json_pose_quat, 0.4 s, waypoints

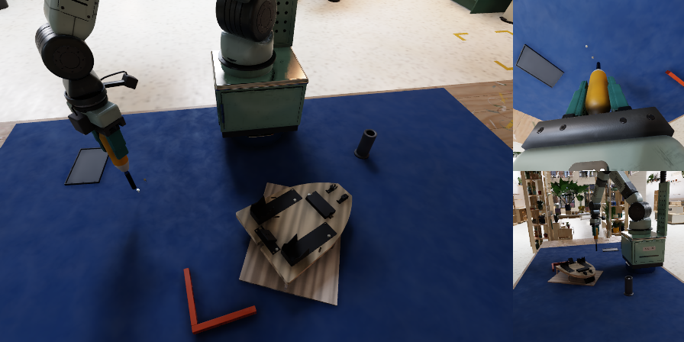R 248 -370 194, 1 -1 -100, 64 77 0, 35. Camera 740 -129 633, -65 12 -75, 16 99 2
{"arm": {"position": [0.248, -0.370, 0.194], "rotation": [0.005, 0.342, 0.940, -0.003], "gripper": 0.035}}

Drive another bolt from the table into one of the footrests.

{"arm": {"position": [0.228, -0.380, 0.182], "rotation": [0.001, 0.355, 0.935, -0.001], "gripper": 0.000}}
